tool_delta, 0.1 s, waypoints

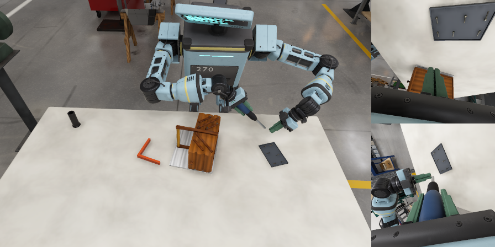R 289 793 860, 70 71 -3, -71 70 3, 34. L 441 918 852, -61 79 3, -5 0 -100, 2. Base. Camera 1823, 0 71 70, 100 0 0

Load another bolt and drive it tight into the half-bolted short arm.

R500499510501500500467 L500500500500501500498 B500500500
